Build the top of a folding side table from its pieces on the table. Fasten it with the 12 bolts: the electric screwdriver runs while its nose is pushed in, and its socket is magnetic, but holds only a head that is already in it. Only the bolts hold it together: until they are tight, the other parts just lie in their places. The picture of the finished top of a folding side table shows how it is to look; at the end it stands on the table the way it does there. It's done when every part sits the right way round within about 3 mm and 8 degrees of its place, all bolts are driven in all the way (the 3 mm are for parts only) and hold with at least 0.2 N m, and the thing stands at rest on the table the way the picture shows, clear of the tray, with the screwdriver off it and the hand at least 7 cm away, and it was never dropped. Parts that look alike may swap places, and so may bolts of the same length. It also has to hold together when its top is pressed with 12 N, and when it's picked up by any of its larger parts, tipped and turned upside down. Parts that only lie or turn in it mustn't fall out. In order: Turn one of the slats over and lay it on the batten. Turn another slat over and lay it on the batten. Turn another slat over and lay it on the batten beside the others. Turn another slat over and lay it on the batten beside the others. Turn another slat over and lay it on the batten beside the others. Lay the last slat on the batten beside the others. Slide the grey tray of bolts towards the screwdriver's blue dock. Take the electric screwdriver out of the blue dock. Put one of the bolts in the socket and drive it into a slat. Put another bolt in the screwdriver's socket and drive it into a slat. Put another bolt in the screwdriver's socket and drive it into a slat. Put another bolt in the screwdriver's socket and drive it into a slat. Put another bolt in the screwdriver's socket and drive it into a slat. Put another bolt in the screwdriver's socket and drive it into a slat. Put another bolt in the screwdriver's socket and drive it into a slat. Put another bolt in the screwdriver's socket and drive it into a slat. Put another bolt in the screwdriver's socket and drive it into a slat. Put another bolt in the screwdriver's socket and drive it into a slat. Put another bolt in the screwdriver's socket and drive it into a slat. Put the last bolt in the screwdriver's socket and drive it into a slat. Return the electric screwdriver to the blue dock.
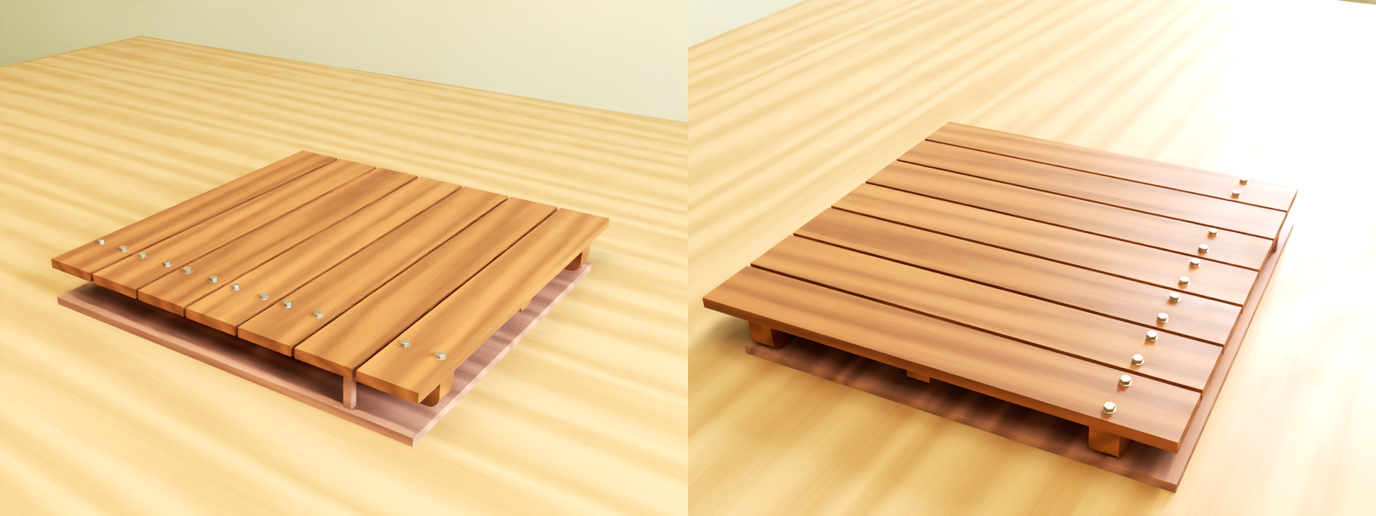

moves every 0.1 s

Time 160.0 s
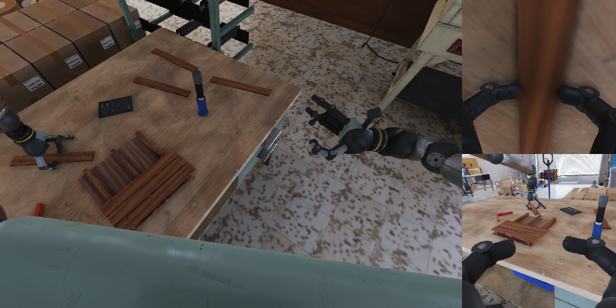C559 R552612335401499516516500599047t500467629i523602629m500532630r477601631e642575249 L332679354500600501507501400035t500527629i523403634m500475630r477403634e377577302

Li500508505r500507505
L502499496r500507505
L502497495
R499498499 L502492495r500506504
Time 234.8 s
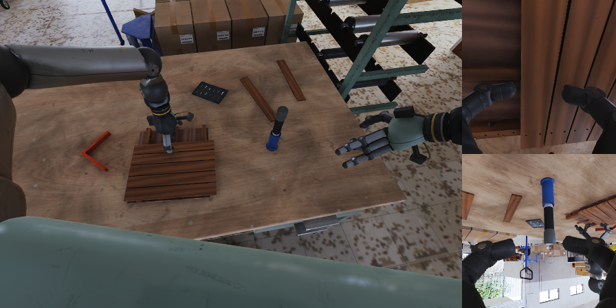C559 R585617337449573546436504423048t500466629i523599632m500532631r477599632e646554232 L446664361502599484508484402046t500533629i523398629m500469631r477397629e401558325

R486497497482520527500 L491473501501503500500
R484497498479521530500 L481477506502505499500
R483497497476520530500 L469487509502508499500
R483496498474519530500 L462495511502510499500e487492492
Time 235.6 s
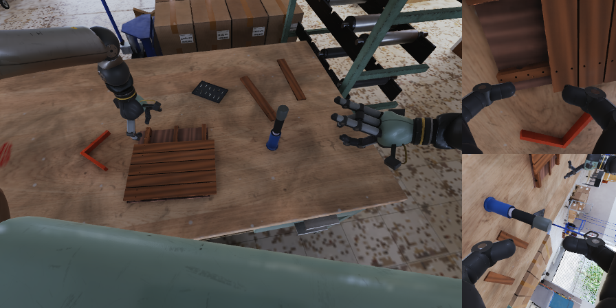C559 R572613336420548537449414500048t500466629i523599632m500532631r477599632e646556234 L421654370501600490483491402047t500533629i523398629m500468631r477397629e389550318

R484497498468512527500e499502513 L462499512503511499500e493496494
R484497498466510526500 L462498511503511499500
R483498498465508525500 L462498512504511500500
R483499498464507524500 L462499511504510500500
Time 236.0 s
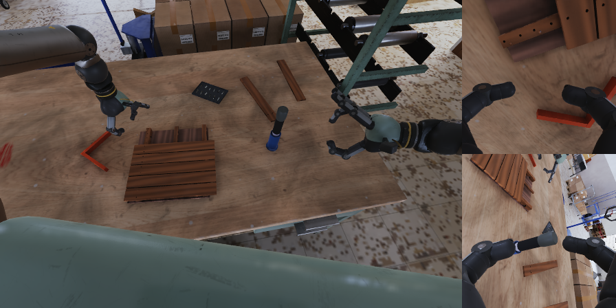C559 R563613335409529529492418556048t500466629i523599632m500532631r477599632e646559240 L403655376501600495465496407047t500533629i523398629m500468631r477397629e386550315

R484497498463505524500 L463498512503510500500
R484497498464503523500 L467498510503509500500
R485497498465502521500 L471498508503509500500
R486498498468500518500e496511516 L474498507502508501500
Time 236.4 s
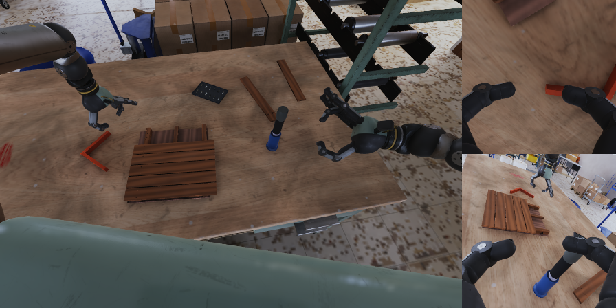C559 R557611334403512522515460590048t500466629i523599632m500532631r477599632e644564245 L389654381502600499452500412047t500533629i523398629m500468631r477397629e384551313

R488498498472499515500 L479498506502506501500
R491498498477498512500 L483499505502505500500
R493499498483498509500 L487499503501503500500
R495498498488499507500 L491499502501502500500
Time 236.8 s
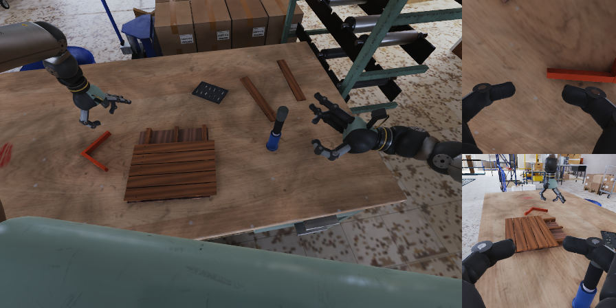C559 R553611334401502517516493598048t500466629i523599632m500532631r477599632e643568250 L382654383501600501446501416047t500533629i523398629m500468631r477397629e385551314

R496499498491499505500 L494499501501502500500
L496499500
hold
R500499499500500500500
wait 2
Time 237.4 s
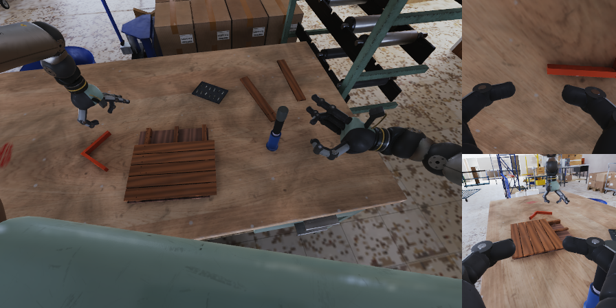C559 R552611334401500516516499599048t500466629i523599632m500532631r477599632e643569250 L381654384501600501445502416047t500533629i523398629m500468631r477397629e385551314

hold
B501498497
B504492486
B508481468
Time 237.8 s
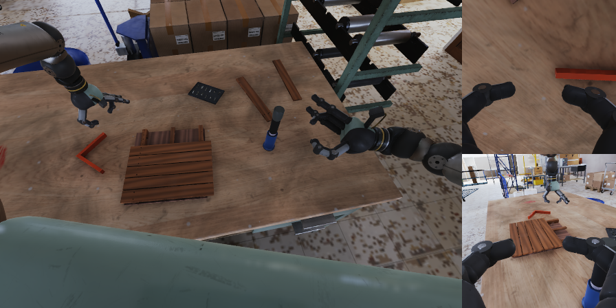C559 R552610334401500516516499599048t500466629i523599632m500532631r477599632e644570251 L381654384502600501445502416047t500533629i523398629m500468631r477397629e386551314

R505501500 B512471452
B515465443
B516463438
B514466443
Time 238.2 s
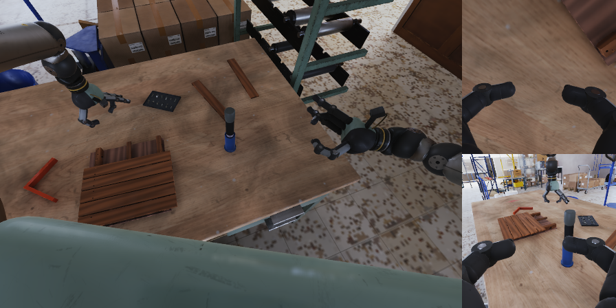C559 R552611334401499516516500599048t500466629i523599632m500532631r477599632e639569252 L381654384501600501445502416047t500533629i523398629m500468631r477397629e380551310

B511472452
B507481468
L496500497 B504492484
B505494487
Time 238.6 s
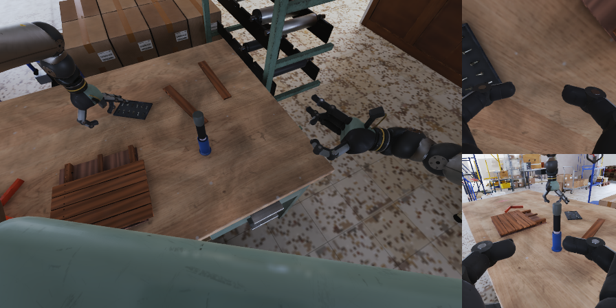C559 R551611334401499516516499599048t500466629i523599632m500532631r477599632e641569250 L380653384501600501445502416047t500533629i523398629m500468631r477397629e383551314

B511488475
B518479458
B523473445
B525469439
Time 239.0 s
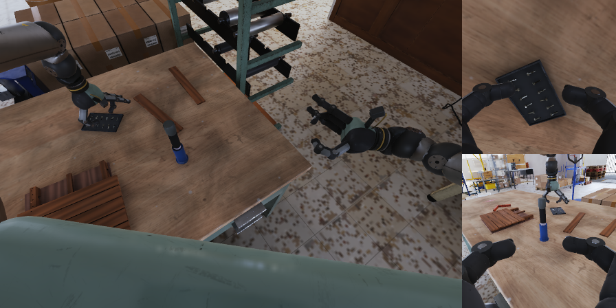C559 R553611334401500516516500599048t500466629i523599632m500532631r477599632e641570253 L382654384502600501445502416047t500533629i523398629m500468631r477397629e382551310

B525469440
R497497496500500500500 B521474449
B515482463
B507491480
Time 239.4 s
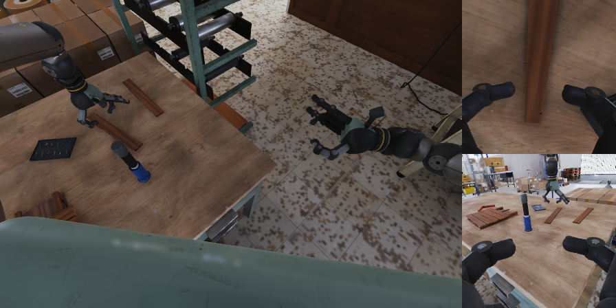C559 R551611333401499516516500599048t500466629i523599632m500532631r477599632e640569250 L380653383501600501445501416047t500533629i523398629m500468631r477397629e382551312

R495498497
hold
hold
hold
